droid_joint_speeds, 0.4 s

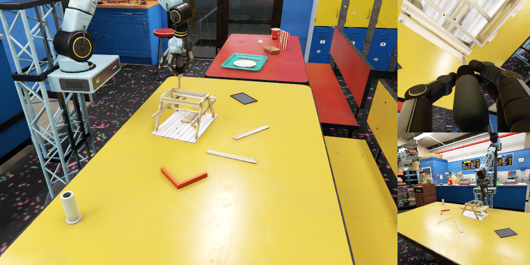R joints -60 26 -55 127 43 51 136, 515 163 243, -10 19 -98, -94 -34 3, 24, tips 0 -21 175, 30 18 177, 0 26 177, -30 95 177. Torso joints 511. Base. Camera 826 -1326 729, -12 86 -49, 99 14 -1

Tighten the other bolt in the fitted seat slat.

[0.28, 0.16, -0.06, -0.05, 0.33, 0.42, -0.52, 0.94, 0.000, 0.000, 0.000, 0.000, 0.000, 0.000, 0.000, 0.000, 0.000, 0.000, 0.000, 0.000, -0.002, 0.000, 0.000, 0.000]
